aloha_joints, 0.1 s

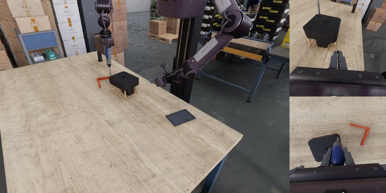R joints 94 32 -119 91 -64 3 149, 494 -164 1023, 0 -1 -100, 1 -100 1, 30. L joints 41 53 -112 91 11 24 -140, 319 79 881, 16 -87 -47, -98 -21 6, 2. Torso joints 922. Base. Camera 962 785 1394, -53 -64 -55, -78 63 1
[0.721, 0.918, -1.961, 1.586, 0.186, 0.412, -2.445, 0.02, 1.647, 0.551, -2.070, 1.593, -1.114, 0.048, 2.602, 0.27, 0.922, 0.000, 0.000, 0.000]

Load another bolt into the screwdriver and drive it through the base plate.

[0.691, 0.886, -1.957, 1.559, 0.239, 0.453, -2.493, 0.04, 1.636, 0.551, -2.074, 1.588, -1.103, 0.042, 2.601, 0.00, 0.921, 0.000, 0.000, 0.000]
